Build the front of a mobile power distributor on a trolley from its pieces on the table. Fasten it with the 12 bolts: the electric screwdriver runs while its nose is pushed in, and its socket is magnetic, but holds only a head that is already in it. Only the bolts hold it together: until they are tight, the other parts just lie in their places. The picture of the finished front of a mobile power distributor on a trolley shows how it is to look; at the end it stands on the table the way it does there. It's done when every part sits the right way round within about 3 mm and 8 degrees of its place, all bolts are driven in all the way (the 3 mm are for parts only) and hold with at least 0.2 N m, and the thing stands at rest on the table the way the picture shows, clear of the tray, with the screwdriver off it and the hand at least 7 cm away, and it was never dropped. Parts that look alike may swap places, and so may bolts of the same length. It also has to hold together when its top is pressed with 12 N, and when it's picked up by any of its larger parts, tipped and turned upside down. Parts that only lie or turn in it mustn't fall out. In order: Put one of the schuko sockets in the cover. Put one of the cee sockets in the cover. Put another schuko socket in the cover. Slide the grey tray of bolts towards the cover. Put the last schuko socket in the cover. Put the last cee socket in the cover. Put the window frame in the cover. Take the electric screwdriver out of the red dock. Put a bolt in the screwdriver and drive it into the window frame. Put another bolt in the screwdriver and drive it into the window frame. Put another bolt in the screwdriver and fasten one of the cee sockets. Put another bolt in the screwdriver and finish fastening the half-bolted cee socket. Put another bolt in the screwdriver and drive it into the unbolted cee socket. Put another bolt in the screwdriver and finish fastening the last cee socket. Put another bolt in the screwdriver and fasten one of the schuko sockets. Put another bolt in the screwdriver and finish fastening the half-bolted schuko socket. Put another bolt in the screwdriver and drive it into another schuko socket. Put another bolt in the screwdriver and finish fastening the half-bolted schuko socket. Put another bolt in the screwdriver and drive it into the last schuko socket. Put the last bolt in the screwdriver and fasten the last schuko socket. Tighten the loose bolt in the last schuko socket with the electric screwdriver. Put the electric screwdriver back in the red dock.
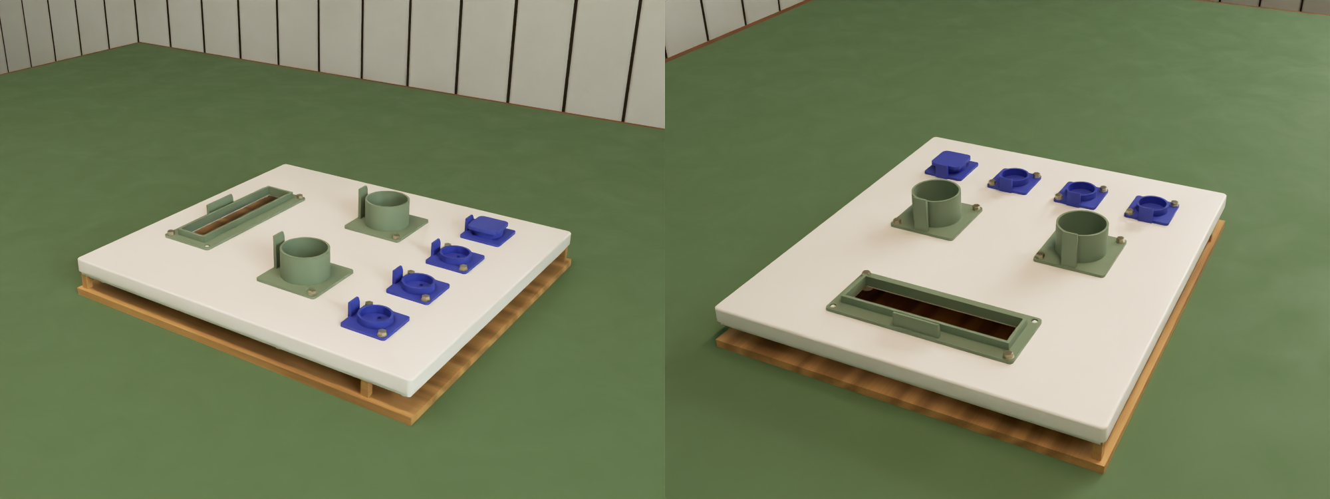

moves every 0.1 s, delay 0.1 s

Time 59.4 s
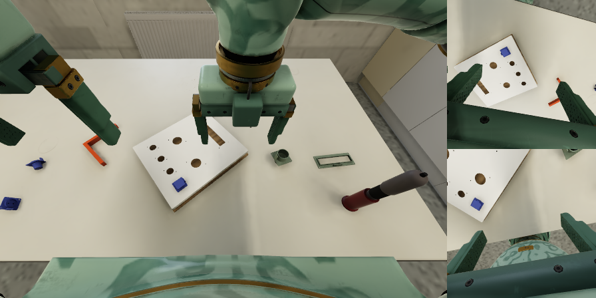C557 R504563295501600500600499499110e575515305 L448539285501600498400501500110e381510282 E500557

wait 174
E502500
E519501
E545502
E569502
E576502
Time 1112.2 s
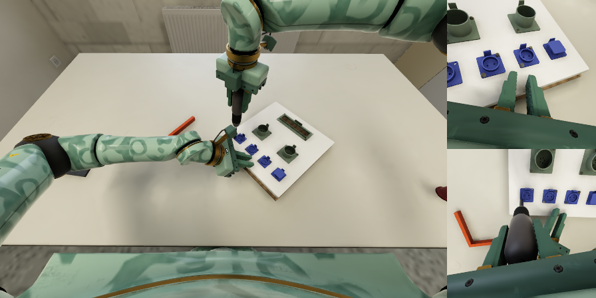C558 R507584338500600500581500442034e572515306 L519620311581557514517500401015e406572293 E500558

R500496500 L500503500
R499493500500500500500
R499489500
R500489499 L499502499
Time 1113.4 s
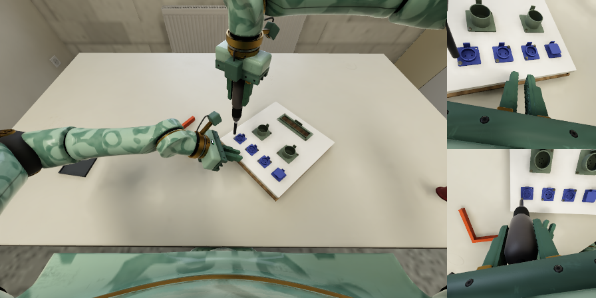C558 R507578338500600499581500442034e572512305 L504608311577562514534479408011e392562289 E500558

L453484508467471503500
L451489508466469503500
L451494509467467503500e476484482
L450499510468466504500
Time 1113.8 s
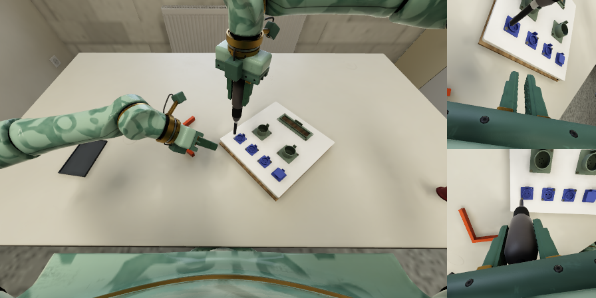C558 R507578337500600499581500442034e572512305 L486600314568572514568445451011e380556282 E500558

L449501509469465504500
L449501509470464504500
L449501510471463504500
L450501510473462505500
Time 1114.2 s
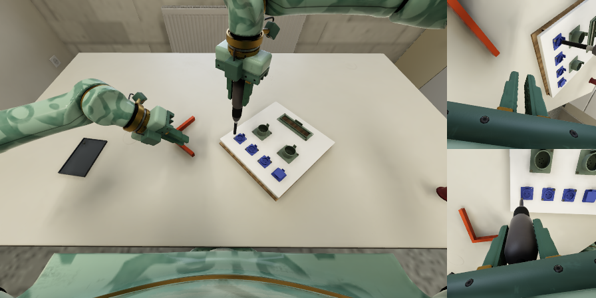C558 R507578337500600499581500442034e572512305 L466599319557581512579442518011e373551273 E500558

L450502511474461505500
L450502511475460505500
L449501510477460506500
L449501510478459506500
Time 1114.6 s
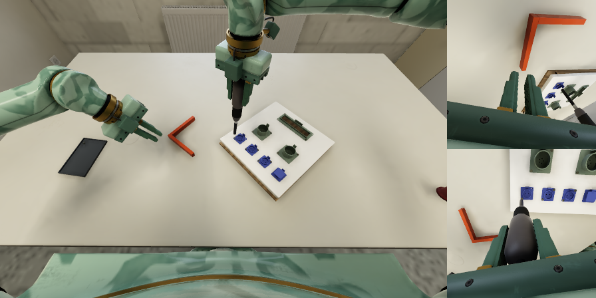C558 R507578337500600499581500442034e572512305 L446599326545589509553465577011e368547268 E500558

L449501510480458506500e495489492
L449501510481457506500
L449501510483457507500
L450501510484457507500
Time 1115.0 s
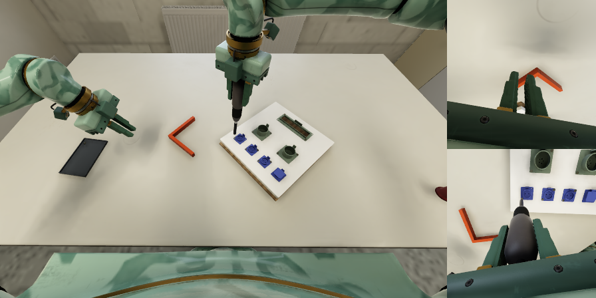C558 R507579338500600499581500442034e572512305 L424600334532594506497495600011e367544265 E500558

L449500510486456507500
L449501510487456507500
L449503510489455508500
L450508510491455508500
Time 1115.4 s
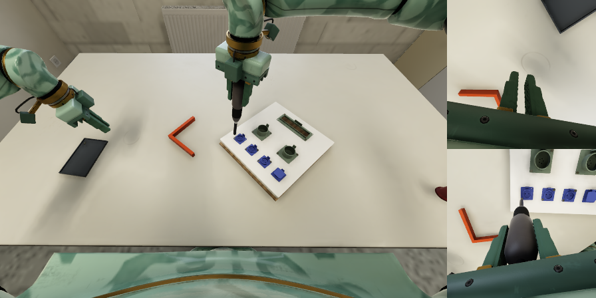C558 R507578338500600499581500442034e572512305 L401601340520598503436510576011e367543265 E500558

L450513509492456508500
L452519508493457508500
L455525508495459508500
L462528507497466507500
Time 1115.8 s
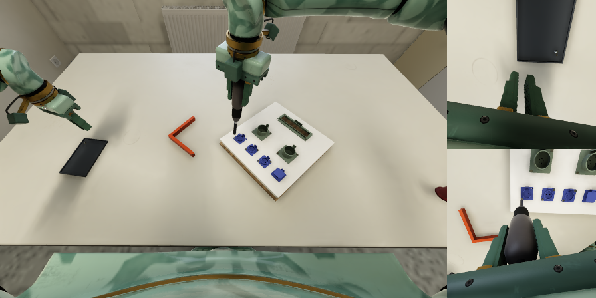C558 R507578338500600499581500442034e572512305 L377609345508600500402507520011e369546268 E500558

L471529505498474506500
L481526503499483504500
L490520501500491503500
L496512500
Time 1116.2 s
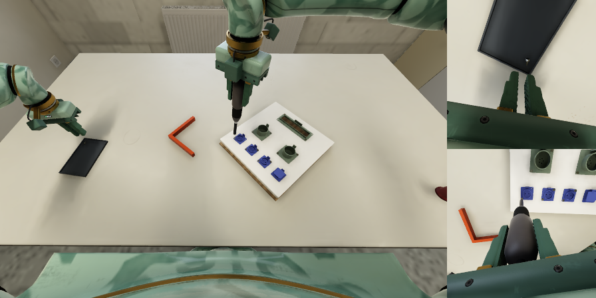C558 R507579338500600499581500442034e572512305 L365620346501600498401501486011e372550272 E500558

L498504500500499501500
hold
hold
hold
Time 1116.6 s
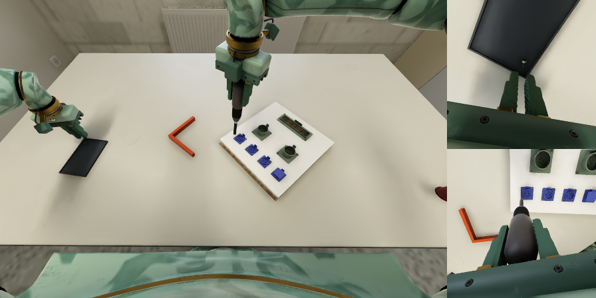C558 R507579338500600499581500442034e572512305 L364622347500600498401500484011e372551272 E500558

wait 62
L501500497
L501501494
L501503492
L501504492
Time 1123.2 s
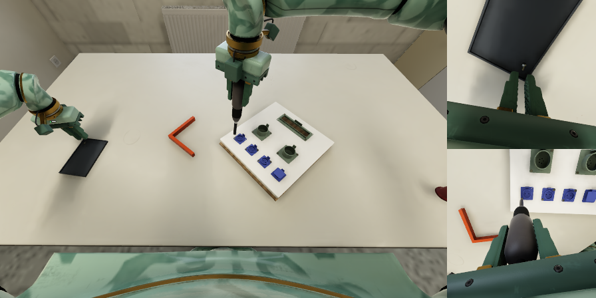C558 R507579338500600499581500442034e572512305 L364623345500600498401500484011e371551270 E500558

L502505493
L501506494
L500505496
L500504498
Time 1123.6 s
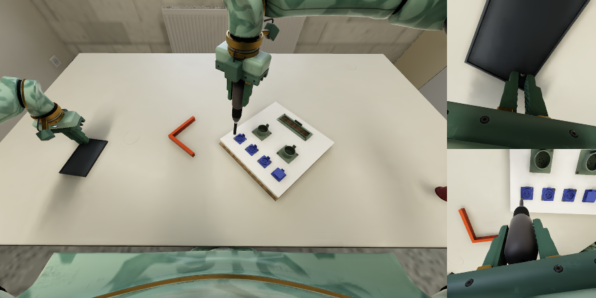C558 R507579338500600499581500442034e572512305 L364626343500600498401500484011e370552269 E500558

hold
hold
L500501500500500500496
R500498499
hold
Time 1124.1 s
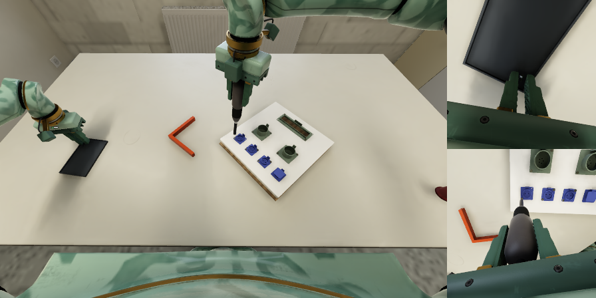C558 R507579338500600499581500442034e572512305 L364626343500600499401500484006e370552269 E500558

hold
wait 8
L502501500
L503501498
L504501497e498497498
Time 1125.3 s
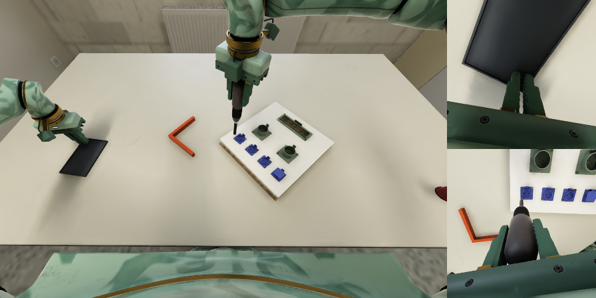C558 R507578338500600499581500442034e572512305 L364626342500600499401499484006e370552268 E500558

L505501495
L506501494
L505501494
L504501496
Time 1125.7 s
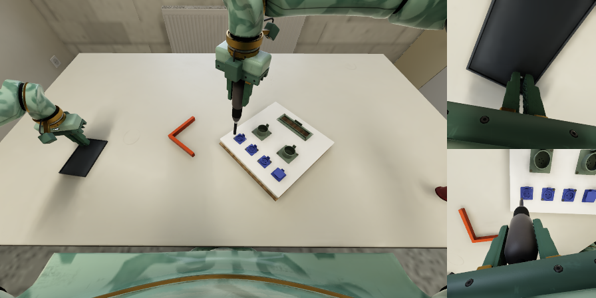C558 R507578338500600499581500442034e572512305 L366626341500600499401500484006e369551267 E500558

hold
L501500499500500499504
hold
hold
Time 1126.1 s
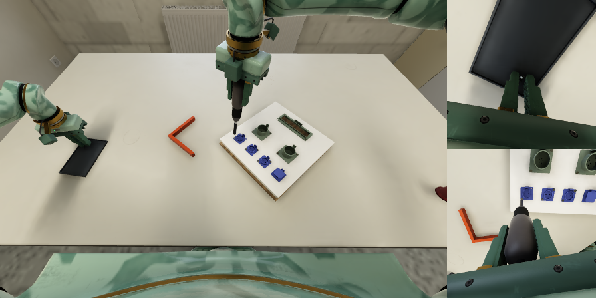C558 R507578338500600499581500442034e572512305 L367626340501600499401500484010e369551266 E500558

hold
hold
L500500501
L500500502
L499500503
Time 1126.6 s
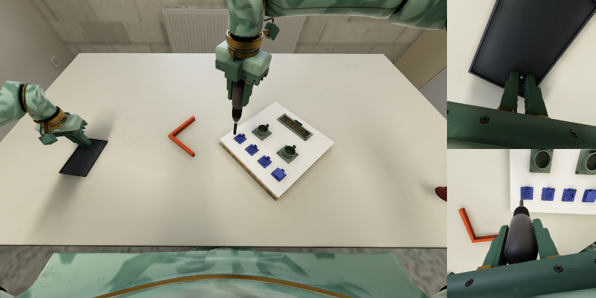C558 R507578338500600499581500442034e572512305 L367627341501600499401501484010e369551267 E500558

L499500504
L500500503
L500500503
hold
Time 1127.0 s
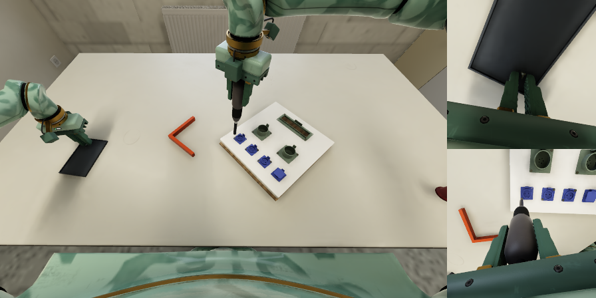C558 R507578338500600499581500442034e572512305 L366627342501600499401501484010e370551269 E500558

hold
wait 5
L500500499500500500496
hold
hold
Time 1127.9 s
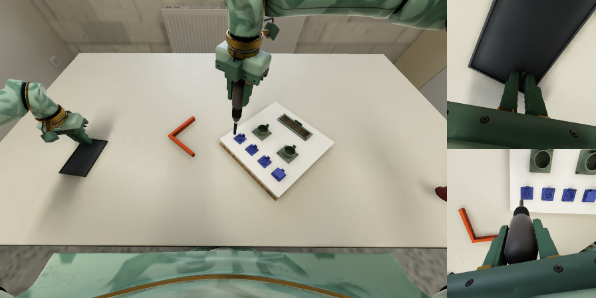C558 R507578338500600499581500442034e572512305 L366627342501600498401500484003e370551269 E500558

hold
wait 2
L500500498
hold
L500501497
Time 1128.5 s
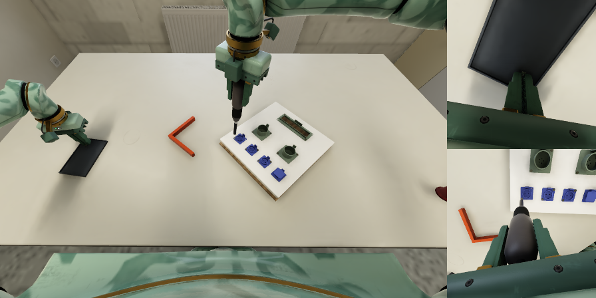C558 R507578338500600499581500442034e572512305 L366627342501600499401500484003e370551268 E500558

L500501497
L500501497
hold
hold
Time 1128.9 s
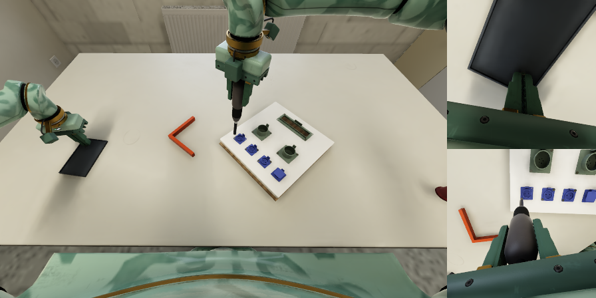C558 R507578338500600499581500442034e572512305 L366627342501600499401500484003e369551268 E500558

L500501498500501501495
hold
L500501499500500500500
hold
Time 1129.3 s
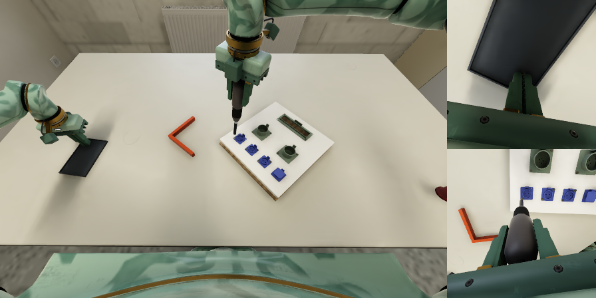C558 R507578338500600499581500442034e572512305 L366627341500600499401500485001e369551268 E500558

hold
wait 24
L502496499499503499500
L505488498499507498500
L511477497499515497500
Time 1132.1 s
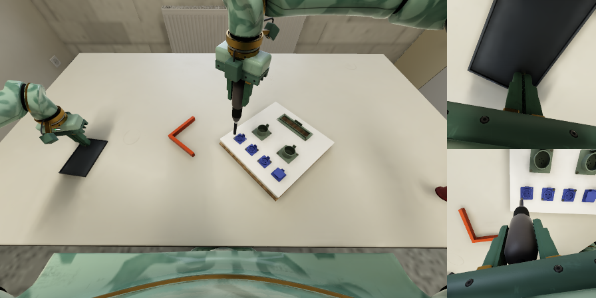C558 R507578338500600499581500442034e572512305 L367626341501600498401501488001e369550267 E500558

L517468495498523495500
L523464494497532492500
L528462493497539489500
L531465491499543488500
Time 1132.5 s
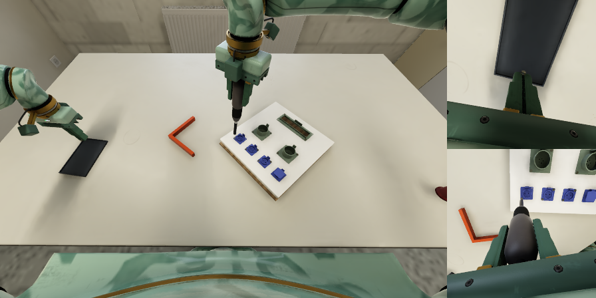C558 R507578338500600499581500442034e572512305 L377613340508599493404510527001e368544267 E500558

L532470490500544486500
L533478490501544485500
L533486491502544484500
L533492491504543483500
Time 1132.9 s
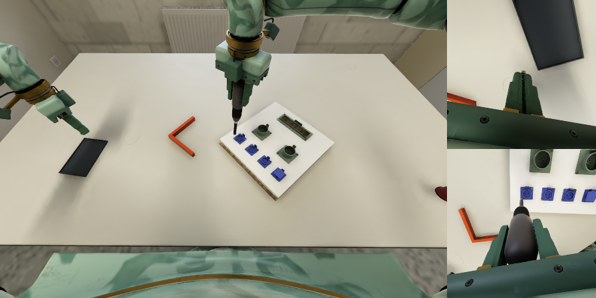C558 R507578338500600499581500442034e572512305 L393601335521597485444525579001e368542268 E500558

L532496492506542482500
L532498492508541481500
L532499491509541481500
L532498491511540480500
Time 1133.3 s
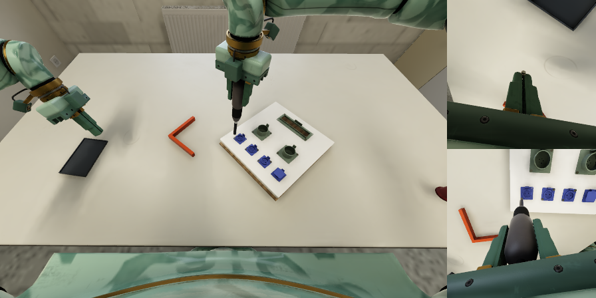C558 R507578338500600499581500442034e572512305 L409598330534591476508523597001e370543271 E500558

L532498491512539478500
L531497492513537477500
L531497492515536476500
L531498492516535476500
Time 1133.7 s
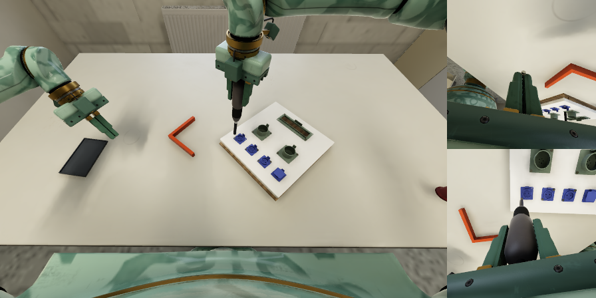C558 R507578338500600499581500442034e572512305 L422596323546583469564494577001e372545274 E500558

L531497491517535475500e505505507
L531497491518534474500
L530497492520531473500
L531498492521530472500
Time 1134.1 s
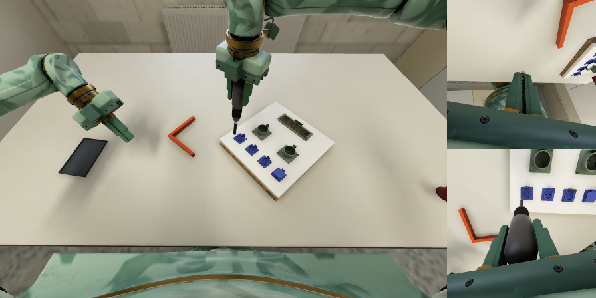C558 R507578337500600499581500442034e572512305 L433595318558572462582451530001e374548276 E500558

L531497493522529471500
R499494498 L531497494522528471500
R496487495 L531497494523526471500
R490480489 L531497494525524470500
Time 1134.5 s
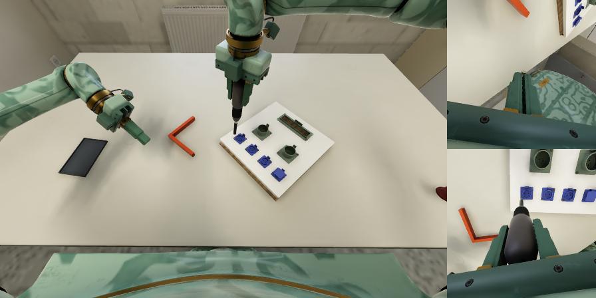C558 R506577337500600499581500442034e572511305 L445595314568558455554419477001e378554279 E500558

R484476482 L531497494526523469500
R477476475 L531499494526521468500
R471477470 L531501494526519468500
R468478467 L530504493527518468500
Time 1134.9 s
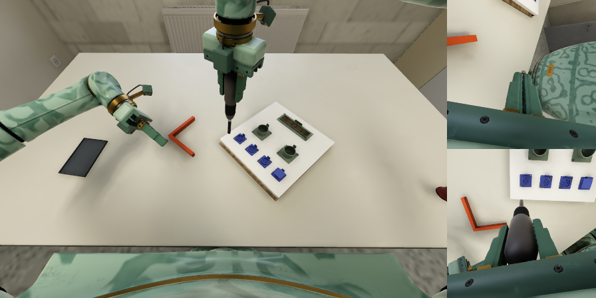C558 R498567329500600500581500442034e566505304 L457597312576542450501423436001e384561282 E500558

R467479465 L530507491528516467500
R468481467e476493498 L529508490528514467500
R472484470 L526508489527512469500
R478490476 L522507490523509474500
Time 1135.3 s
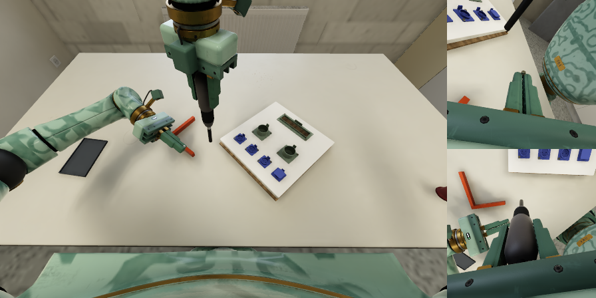C558 R484560315500600500581500442034e556502303 L470603311580525446455466418001e391571283 E500558

R485497483 L518506491518507479500
R491502491 L511503494512504486500
R497506495 L505501497
R500506498
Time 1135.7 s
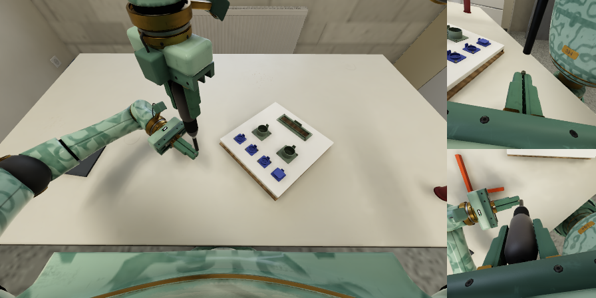C558 R478560309500600499581500442034e552502303 L477606309581516443443499418001e394576282 E500558

hold
R500499500
hold
hold
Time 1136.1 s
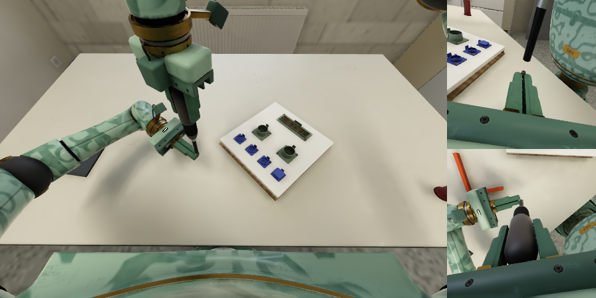C558 R478561309500600499581500442034e552503303 L477606309581517444443499418001e394576282 E500558

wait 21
R500500499
R499502500
R499503500
R498503500
R498504501
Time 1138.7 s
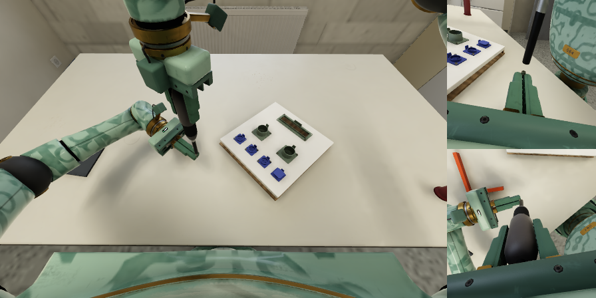C558 R478563309500600499581500442034e551504303 L477606309581517444443499418001e394576282 E500558

R498504501
R499503500 L500499500
R499501500
R500501500 L500499499
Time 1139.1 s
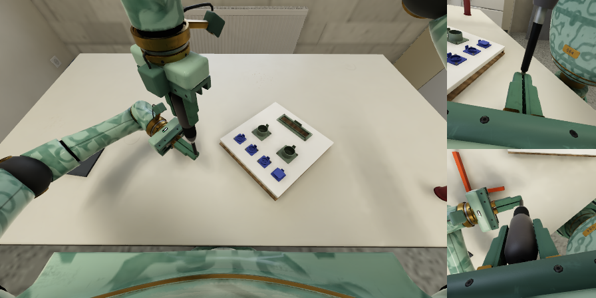C558 R477565310500600499581500442034e550505304 L477606309581517444443499418001e394576283 E500558

R500501500
R500502499
R500503499
R500504498
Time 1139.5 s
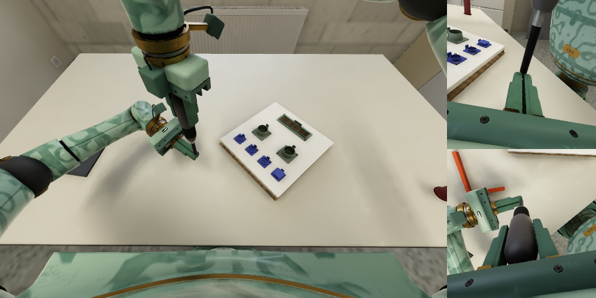C558 R477566310500600499581500442034e550505304 L477607309581517444443499418001e394576282 E500558

R501504498
R501504499
R501504499
hold
